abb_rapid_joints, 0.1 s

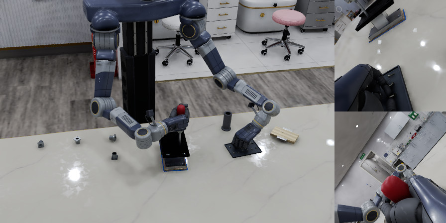R joints 23 29 -43 66 117 -88 -4, 400 32 238, -77 64 8, 64 76 10, 0, tips 35 62 104, 19 35 71, 6 36 68, -9 32 63, -22 31 60. L joints 44 40 -39 50 64 -93 -104, 486 292 -1, 1 -7 -100, -5 100 -7, 0, tips 18 -36 106, 18 -58 108, 6 -44 74, -10 -40 66, -21 -39 59. Torso joints 592. Base. Camera 1615 -572 1149, -75 33 -57, 38 92 2
T_ROB_R: MoveAbsJ [22.6,29.1,-43.0,66.3,116.7,-87.5,-3.7], vmax, fine, tool0;
T_ROB_R: g_MoveTo 0.0;
T_ROB_R: Set_thumb [35.3,61.7,103.6];
T_ROB_R: Set_index [19.4,35.0,71.0];
T_ROB_R: Set_middle [5.8,35.6,68.3];
T_ROB_R: Set_ring [-9.2,32.2,63.4];
T_ROB_R: Set_little [-21.9,31.1,60.4];
T_ROB_L: MoveAbsJ [44.5,40.1,-38.9,49.8,63.7,-93.2,-103.9], vmax, fine, tool0;
T_ROB_L: g_MoveTo 0.4;
T_ROB_L: Set_thumb [17.7,-35.7,106.2];
T_ROB_L: Set_index [18.4,-58.3,107.9];
T_ROB_L: Set_middle [6.3,-43.8,74.3];
T_ROB_L: Set_ring [-9.8,-40.4,65.9];
T_ROB_L: Set_little [-21.3,-39.1,59.4];
Set_torso [591.7];
Set_base [0.0,0.0,0.0];

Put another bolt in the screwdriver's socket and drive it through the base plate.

T_ROB_R: MoveAbsJ [22.2,29.0,-42.9,64.8,117.2,-87.7,-4.1], vmax, fine, tool0;
T_ROB_R: Set_thumb [34.1,64.4,102.7];
T_ROB_R: Set_index [20.8,47.0,56.9];
T_ROB_R: Set_middle [5.8,43.5,58.3];
T_ROB_R: Set_ring [-10.2,41.1,55.3];
T_ROB_R: Set_little [-21.0,40.0,47.4];
T_ROB_L: MoveAbsJ [44.7,39.8,-38.9,49.7,63.5,-93.0,-104.3], vmax, fine, tool0;
T_ROB_L: g_MoveTo 0.0;
T_ROB_L: Set_thumb [17.7,-36.7,106.2];
T_ROB_L: Set_index [18.4,-55.3,107.9];
T_ROB_L: Set_middle [6.3,-43.8,74.4];
T_ROB_L: Set_ring [-9.9,-40.5,65.8];
T_ROB_L: Set_little [-21.2,-39.3,59.3];
